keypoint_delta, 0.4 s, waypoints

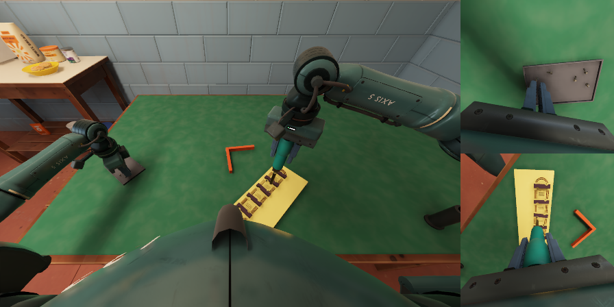R 138 306 272, 0 100 1, -86 -1 50, 35. L -406 497 351, 1 100 1, -59 0 81, 6. Base. Head 0 48. Camera 522, 0 74 67, 100 0 0

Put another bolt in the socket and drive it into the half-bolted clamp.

R500500500471500516529500482 L500501500498500502503500495 B500500500 E499500
